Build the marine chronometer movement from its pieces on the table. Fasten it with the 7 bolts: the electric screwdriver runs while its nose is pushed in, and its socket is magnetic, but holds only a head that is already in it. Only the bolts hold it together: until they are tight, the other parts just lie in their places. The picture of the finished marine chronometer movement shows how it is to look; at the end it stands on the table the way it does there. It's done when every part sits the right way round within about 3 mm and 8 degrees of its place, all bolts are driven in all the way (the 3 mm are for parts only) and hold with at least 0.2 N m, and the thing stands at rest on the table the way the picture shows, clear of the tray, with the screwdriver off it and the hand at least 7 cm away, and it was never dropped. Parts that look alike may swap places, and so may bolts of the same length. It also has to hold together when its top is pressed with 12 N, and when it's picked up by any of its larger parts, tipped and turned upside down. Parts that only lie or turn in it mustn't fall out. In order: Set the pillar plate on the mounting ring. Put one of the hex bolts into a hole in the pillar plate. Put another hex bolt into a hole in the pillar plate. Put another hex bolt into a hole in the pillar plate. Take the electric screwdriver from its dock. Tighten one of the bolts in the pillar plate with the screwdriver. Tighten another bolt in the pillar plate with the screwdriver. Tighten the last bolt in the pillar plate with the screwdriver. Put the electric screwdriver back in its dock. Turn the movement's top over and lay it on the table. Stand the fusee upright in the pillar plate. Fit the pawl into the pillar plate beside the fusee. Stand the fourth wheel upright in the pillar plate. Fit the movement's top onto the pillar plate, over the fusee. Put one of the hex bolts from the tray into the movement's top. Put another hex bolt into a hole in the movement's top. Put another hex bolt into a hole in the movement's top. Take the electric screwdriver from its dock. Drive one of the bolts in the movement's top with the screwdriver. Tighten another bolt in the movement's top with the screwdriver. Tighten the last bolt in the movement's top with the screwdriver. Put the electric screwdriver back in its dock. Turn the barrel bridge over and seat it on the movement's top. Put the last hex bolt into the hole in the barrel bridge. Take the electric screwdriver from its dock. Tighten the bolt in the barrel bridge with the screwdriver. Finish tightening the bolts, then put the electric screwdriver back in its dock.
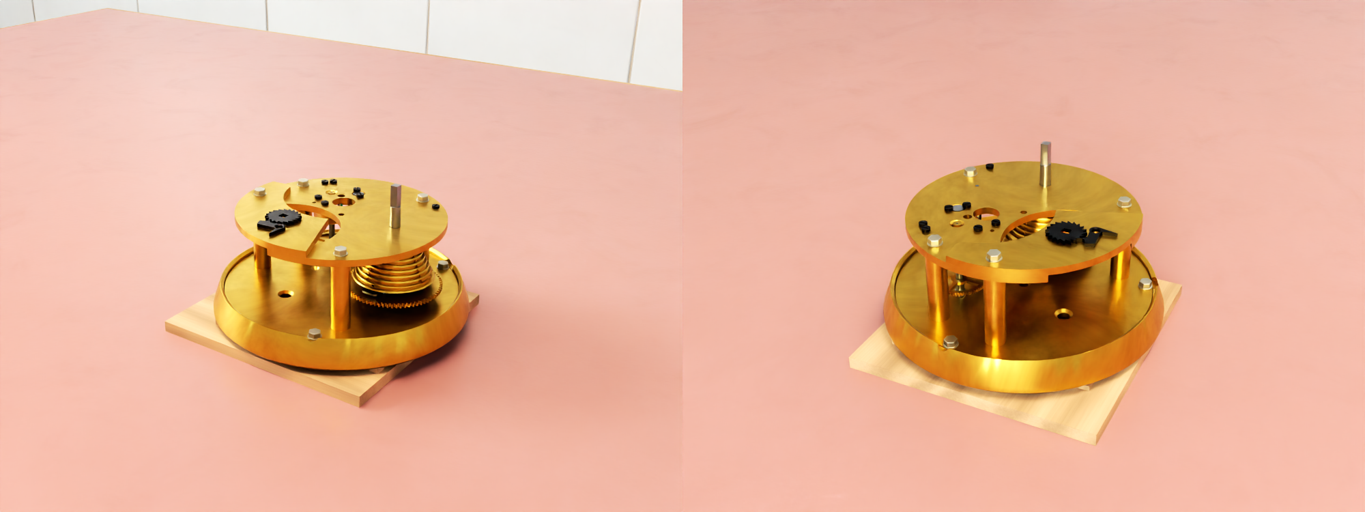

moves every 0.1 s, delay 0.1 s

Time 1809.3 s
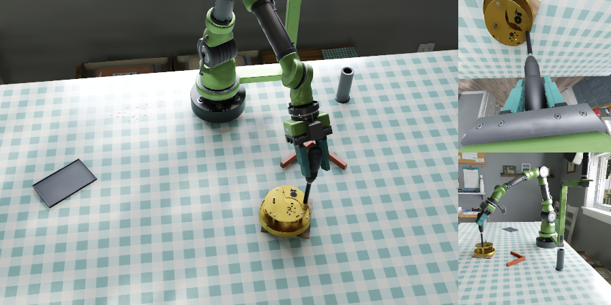C550 R549751447523582447592500540039e500674540

hold
R500502500
R500499500
R499494500
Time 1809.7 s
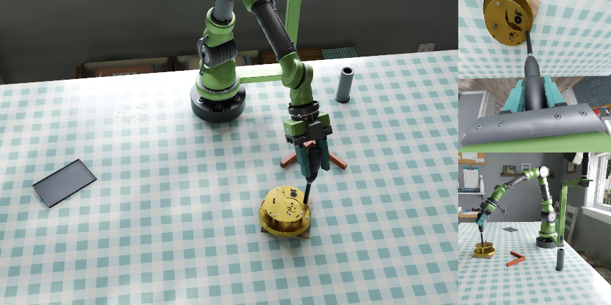C550 R549751447523582447592500540039e500674540

R499490499
R497487493
R495491487
R494498484
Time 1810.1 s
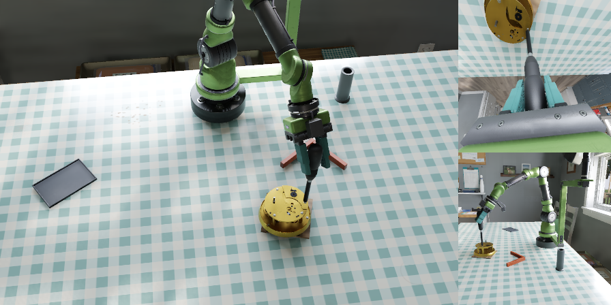C550 R548747445523582447592500539039e500674539

R495503485
R496506490
R498507496
R500506499
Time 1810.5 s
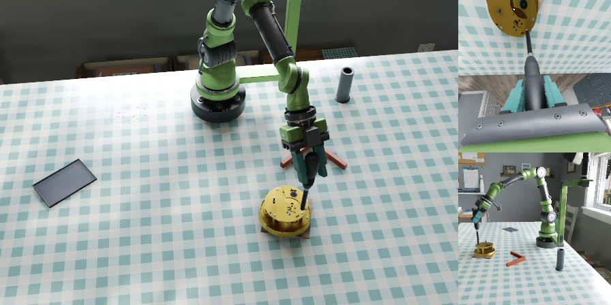C550 R547749439523582447592500539039e501675536

R500505500
R500504500
R501503500
R501503501
